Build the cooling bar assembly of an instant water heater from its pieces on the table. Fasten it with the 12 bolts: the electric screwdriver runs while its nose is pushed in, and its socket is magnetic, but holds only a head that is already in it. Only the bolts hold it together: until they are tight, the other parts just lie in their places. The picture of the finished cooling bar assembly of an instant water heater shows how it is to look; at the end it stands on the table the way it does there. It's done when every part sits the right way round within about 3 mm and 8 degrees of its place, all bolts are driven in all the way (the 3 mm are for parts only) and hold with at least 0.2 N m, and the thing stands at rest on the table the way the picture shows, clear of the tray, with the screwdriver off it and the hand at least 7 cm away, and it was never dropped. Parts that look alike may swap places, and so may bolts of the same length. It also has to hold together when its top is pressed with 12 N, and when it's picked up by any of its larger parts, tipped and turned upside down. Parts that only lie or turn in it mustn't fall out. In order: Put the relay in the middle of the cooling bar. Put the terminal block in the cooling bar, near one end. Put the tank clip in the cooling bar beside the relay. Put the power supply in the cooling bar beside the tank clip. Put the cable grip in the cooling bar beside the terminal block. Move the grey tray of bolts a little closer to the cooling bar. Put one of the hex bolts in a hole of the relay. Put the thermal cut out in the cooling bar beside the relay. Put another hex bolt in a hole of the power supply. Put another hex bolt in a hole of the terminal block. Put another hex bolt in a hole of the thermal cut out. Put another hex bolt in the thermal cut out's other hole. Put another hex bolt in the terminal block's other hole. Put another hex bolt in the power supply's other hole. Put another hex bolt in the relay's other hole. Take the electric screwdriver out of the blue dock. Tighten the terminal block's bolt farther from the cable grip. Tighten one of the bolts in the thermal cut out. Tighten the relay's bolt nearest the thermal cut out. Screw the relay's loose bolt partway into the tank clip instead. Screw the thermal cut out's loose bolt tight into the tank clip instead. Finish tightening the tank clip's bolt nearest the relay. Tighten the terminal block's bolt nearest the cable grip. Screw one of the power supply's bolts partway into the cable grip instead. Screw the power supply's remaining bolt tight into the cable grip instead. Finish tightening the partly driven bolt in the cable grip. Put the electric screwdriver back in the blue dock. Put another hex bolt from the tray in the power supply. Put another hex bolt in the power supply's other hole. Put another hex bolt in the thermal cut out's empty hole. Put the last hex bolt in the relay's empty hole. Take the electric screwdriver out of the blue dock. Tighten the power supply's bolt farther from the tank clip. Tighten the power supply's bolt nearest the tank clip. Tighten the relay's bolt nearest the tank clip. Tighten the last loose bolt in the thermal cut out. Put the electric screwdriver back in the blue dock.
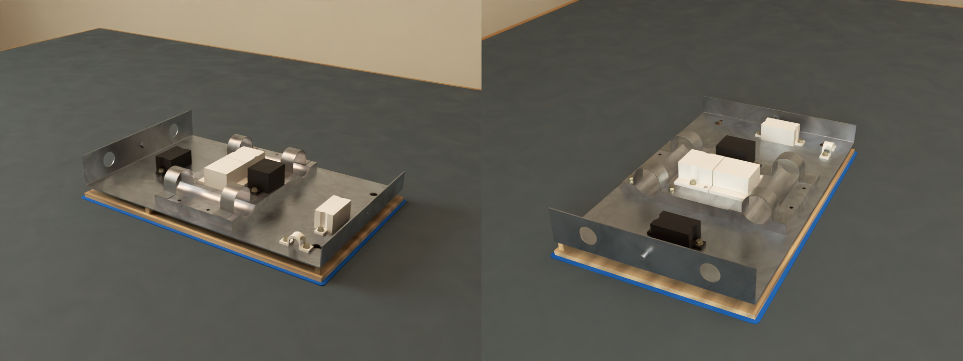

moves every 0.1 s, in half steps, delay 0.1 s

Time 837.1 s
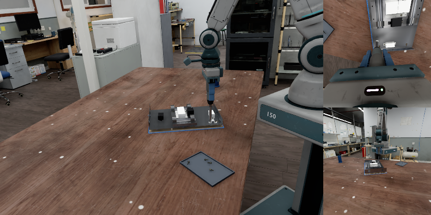C524 R541595475501600500499500600034e583462458

R500480502
R500470506500502500500
R505462518500508500500
R512468547500516500500
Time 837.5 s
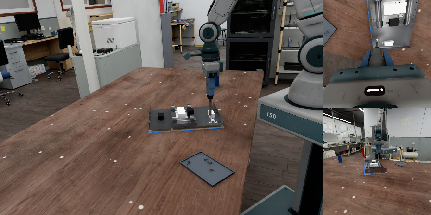C524 R541589476501600500500500600034e587460456

R520478575500524500500
R525486595500530500500
R527490601500532500500
R527490603500532500500
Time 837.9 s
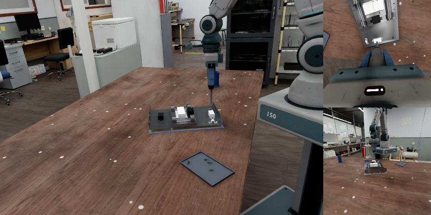C524 R545585493501600500519500598034e591459458

R525490605500532500500
R527488603502532500500
R527488601502532500500
R529486601500530500500
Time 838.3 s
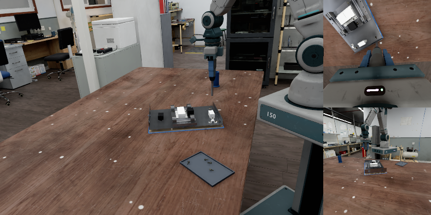C524 R550583515501600500541500591034e590461466

R529486601500530500500
R527484603500532500500e500522548
R525484603502532500500
R525486603502530500500
